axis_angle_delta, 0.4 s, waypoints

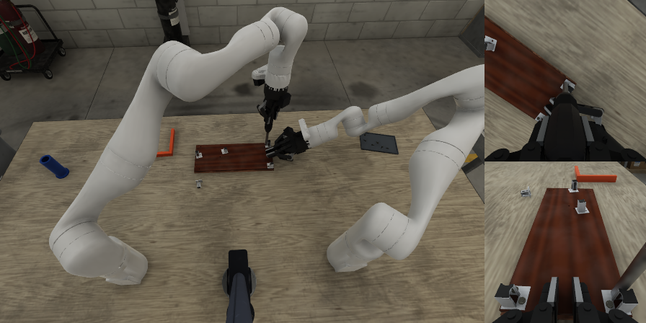R 455 -153 37, -2 87 -49, 100 3 0, 13. L 510 -140 184, -2 3 -100, 59 -81 -4, 28. Camera -90 -4 813, 55 -3 -84, -5 -100 0

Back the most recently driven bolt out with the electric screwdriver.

right position: 0.0 0.0 -0.8; rotation: -0.96 0.16 -0.25 0.7
left position: -0.1 0.1 0.1; rotation: -0.29 -0.96 -0.02 0.9; gripper: 0.0
